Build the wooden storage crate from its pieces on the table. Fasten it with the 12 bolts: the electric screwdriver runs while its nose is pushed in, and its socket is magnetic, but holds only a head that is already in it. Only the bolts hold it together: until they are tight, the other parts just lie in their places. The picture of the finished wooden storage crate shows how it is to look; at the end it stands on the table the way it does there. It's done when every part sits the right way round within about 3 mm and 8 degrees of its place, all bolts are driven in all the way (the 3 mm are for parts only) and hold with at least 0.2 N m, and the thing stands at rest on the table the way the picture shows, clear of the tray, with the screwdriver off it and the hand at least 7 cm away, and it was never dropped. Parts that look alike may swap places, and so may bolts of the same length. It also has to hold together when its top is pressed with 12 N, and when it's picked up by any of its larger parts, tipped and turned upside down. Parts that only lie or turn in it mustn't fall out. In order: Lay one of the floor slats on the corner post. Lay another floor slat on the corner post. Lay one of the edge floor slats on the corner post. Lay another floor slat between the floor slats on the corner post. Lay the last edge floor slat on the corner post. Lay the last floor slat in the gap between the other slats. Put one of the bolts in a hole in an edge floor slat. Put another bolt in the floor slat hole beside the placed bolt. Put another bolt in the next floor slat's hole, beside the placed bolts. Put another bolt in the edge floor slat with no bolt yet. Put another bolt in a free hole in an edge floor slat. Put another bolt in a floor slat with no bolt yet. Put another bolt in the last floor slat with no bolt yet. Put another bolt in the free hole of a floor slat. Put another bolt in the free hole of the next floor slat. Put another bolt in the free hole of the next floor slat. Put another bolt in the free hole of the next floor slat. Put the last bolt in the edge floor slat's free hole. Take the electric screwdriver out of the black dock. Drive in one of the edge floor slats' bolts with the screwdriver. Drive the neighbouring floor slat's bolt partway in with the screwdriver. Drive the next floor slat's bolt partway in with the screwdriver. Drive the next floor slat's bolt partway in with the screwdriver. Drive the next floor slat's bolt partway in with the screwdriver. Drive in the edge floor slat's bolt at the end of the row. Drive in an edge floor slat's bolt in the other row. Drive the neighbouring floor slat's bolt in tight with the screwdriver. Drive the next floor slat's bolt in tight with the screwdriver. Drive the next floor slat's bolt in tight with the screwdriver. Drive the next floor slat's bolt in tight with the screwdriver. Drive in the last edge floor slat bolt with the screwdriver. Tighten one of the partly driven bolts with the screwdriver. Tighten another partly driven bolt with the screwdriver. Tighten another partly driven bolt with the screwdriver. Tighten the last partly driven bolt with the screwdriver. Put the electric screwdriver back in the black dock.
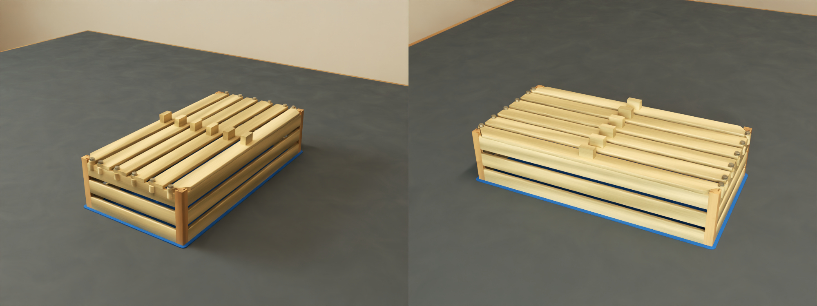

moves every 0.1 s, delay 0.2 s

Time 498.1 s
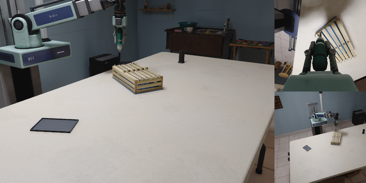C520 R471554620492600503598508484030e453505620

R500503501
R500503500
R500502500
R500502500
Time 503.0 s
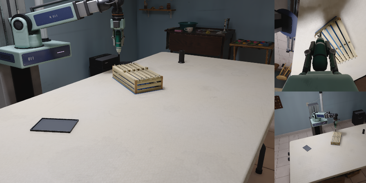C520 R469558619498600505599503484030e448508618

R500504500
hold
hold
hold
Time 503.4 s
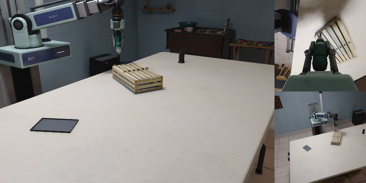C520 R469559619498600505599503485030e448509618

hold
hold
hold
R500504500
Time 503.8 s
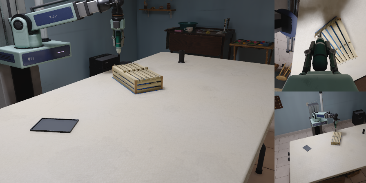C520 R469559619498600505599503485030e448509618

hold
R499504500
hold
hold
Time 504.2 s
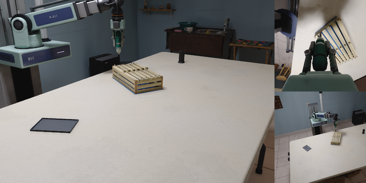C520 R469559619498600505599503485030e448509619

R500504499
hold
hold
R500503500
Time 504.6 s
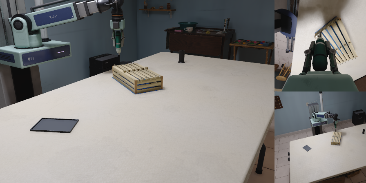C520 R469559619498600505599502485030e448509618

hold
hold
hold
hold
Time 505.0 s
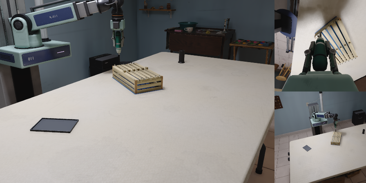C520 R469559619498600505599502485030e448509618

R500500499
R500498499
hold
hold
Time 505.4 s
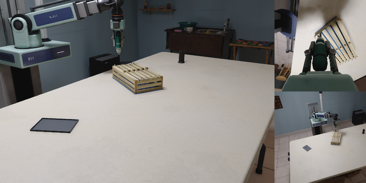C520 R469559619498600505599503485030e448509618

hold
hold
hold
hold
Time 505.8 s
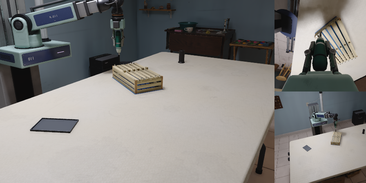C520 R469558619498600505599503485030e448508618

hold
hold
hold
hold
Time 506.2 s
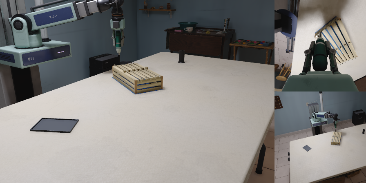C520 R469558619498600506599503484030e448508618

hold
hold
R499501496503500499500
R496501489510500497500
